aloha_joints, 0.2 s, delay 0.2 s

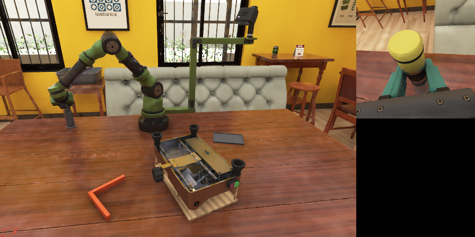R joints 48 36 -30 103 -66 68 -76, -36 -452 136, -80 -21 -56, -26 97 0, 38. Camera 1075 -6 535, -90 12 -42, 13 99 1
[0.844, 0.636, -0.519, 1.794, -1.159, 1.180, -1.319, 0.41]

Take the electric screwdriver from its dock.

[0.819, 0.550, -0.549, 1.765, -1.174, 1.267, -1.441, 0.00]
